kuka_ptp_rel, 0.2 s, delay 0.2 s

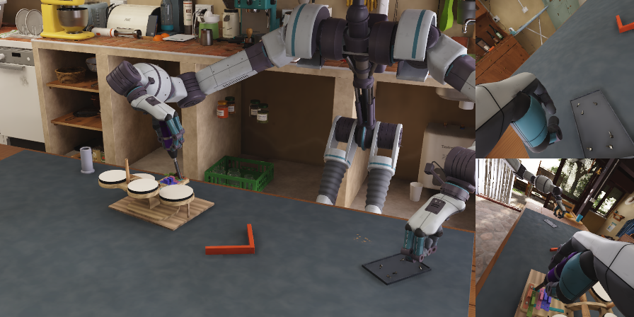R joints 56 58 -10 93 106 -93 -55, 643 -431 952, -7 20 -98, 27 95 17, 25, tips 22 35 153, 34 80 154, 9 80 153. L joints 72 59 -47 96 66 -56 3, 781 362 830, 0 0 -100, -91 42 0, 0, tips 24 -44 134, 27 -72 136, 9 -54 93. Torso joints 420. Base. Camera 2017 472 1547, -84 -41 -37, -44 90 0

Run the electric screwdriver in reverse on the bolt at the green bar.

R: PTP_REL {A1 0.12, A2 -0.08, A3 -0.02, A4 -0.18, A5 0.16, A6 -0.30, A7 -0.43}
R: GRIP(10.4)
